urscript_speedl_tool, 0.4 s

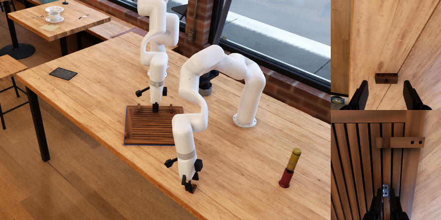R 9 1087 1471, 0 100 0, -4 0 100, 13. L 173 1090 956, 23 97 -11, 42 0 91, 61. Camera 1137, 3 60 80, 100 -6 0

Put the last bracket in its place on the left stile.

speedl(in_tool([0.000, 0.000, 0.000, 0.00, 0.00, 0.00]), a=5) # right
rq_move(168) # right
speedl(in_tool([0.000, 0.000, 0.037, 0.00, 0.00, 0.00]), a=5) # left
rq_move(80) # left
